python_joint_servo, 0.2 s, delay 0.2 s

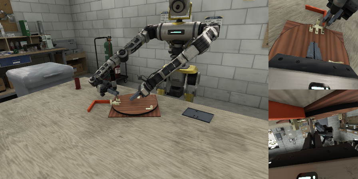R joints 58 28 -114 9 14 97 -129, 509 -259 75, 8 97 -24, -100 8 -2, 12. L joints 81 -2 -131 70 -11 -8 -67, 496 -150 52, 35 -70 -62, -90 -44 -1, 2. Torso joints 435. Base. Camera 1280 328 481, -80 -47 -37, -49 87 -4
right.servo_j([1.006, 0.492, -1.996, 0.166, 0.251, 1.701, -2.255])
right.gripper.move(0.012)
left.servo_j([1.422, -0.033, -2.293, 1.230, -0.189, -0.139, -1.176])
left.gripper.move(0.002)
torso.move(0.435)
base.move(0.000, 0.000, 0.000)

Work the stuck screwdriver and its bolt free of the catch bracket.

right.servo_j([1.014, 0.505, -1.994, 0.193, 0.253, 1.680, -2.266])
right.gripper.move(0.041)
left.gripper.move(0.000)
